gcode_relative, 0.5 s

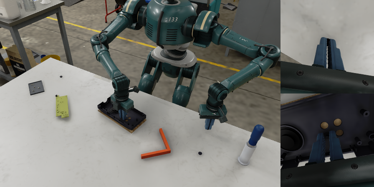R 522 6 24, 0 0 -100, 18 98 0, 10. L 390 397 44, 0 0 -100, 49 -87 0, 5. Base. Camera 1179 497 854, -66 -39 -64, -51 86 0

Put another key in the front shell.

T1 G91 G1 X-0.9 Y0.8 Z23.9 A0.0 B0.0 C0.0 S9.9
T2 G91 G1 X26.6 Y-82.4 Z22.3 A0.1 B0.0 C-8.6 S0.0
